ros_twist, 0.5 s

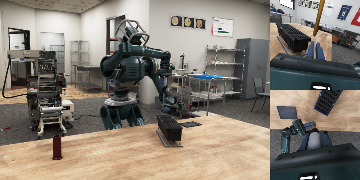R 416 -29 299, 0 0 -100, 0 -100 0, 35. L 407 -15 122, 9 -100 2, -100 -9 0, 7. Base. Camera 1454 -1353 502, -70 70 -14, 71 71 2

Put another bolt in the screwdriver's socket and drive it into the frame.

right_twist: {linear: {x: 0.175, y: -0.074, z: -0.022}, angular: {x: 0.00, y: 0.00, z: 0.00}}
right_gripper: {position: 0.000}
left_twist: {linear: {x: 0.011, y: 0.036, z: -0.032}, angular: {x: 0.91, y: -0.01, z: -0.28}}
left_gripper: {position: 0.011}
cmd_vel: {linear: {x: 0.000, y: 0.000}, angular: {z: 0.000}}
